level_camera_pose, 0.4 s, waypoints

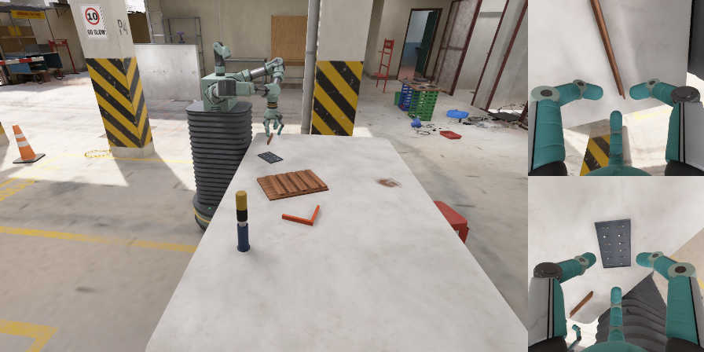R 45 531 1551, 0 100 0, -100 0 2, 63, tips 0 -40 147, 34 20 146, -34 20 146. L 60 634 1950, 0 100 0, -100 0 -6, 40, tips 0 28 132, 24 -14 132, -24 -14 133. Base. Camera 702, 0 47 88, 100 0 0
R511633638500600500400500502063t500500500i500500500m500500500 L515659738500600500400500494040t500500500i500500500m500500500 B500500500

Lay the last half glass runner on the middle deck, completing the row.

R511633638500600500400500503063 L514660734500600500402500519039
